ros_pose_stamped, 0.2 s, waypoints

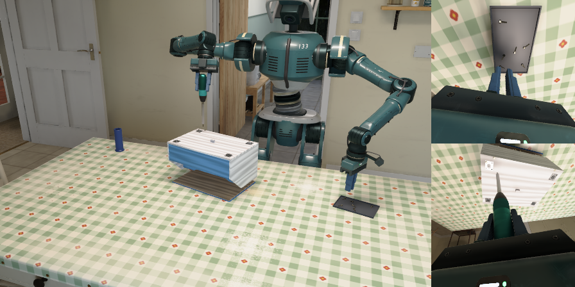R 387 -306 384, 43 5 -90, -12 99 0, 34. L 454 316 64, -2 -5 -100, 88 -48 1, 12. Base. Camera 1869 270 757, -88 -31 -36, -33 94 0
right_pose: {position: {x: 0.3874, y: -0.3057, z: 0.3838}, orientation: {x: -0.058, y: 0.973, z: 0.011, w: 0.224}}
right_gripper: {position: 0.0336}
left_pose: {position: {x: 0.4540, y: 0.3156, z: 0.0638}, orientation: {x: 0.859, y: 0.511, z: -0.019, w: 0.015}}
left_gripper: {position: 0.0122}
base: {forward: 0.0000, left: 0.0000, turn_left: 0.000}

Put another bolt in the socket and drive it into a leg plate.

right_pose: {position: {x: 0.3852, y: -0.3204, z: 0.3720}, orientation: {x: -0.063, y: 0.972, z: 0.014, w: 0.224}}
right_gripper: {position: 0.0010}
left_pose: {position: {x: 0.4547, y: 0.3215, z: 0.0408}, orientation: {x: 0.836, y: 0.549, z: 0.000, w: 0.002}}
base: {forward: 0.0000, left: -0.0002, turn_left: 0.000}
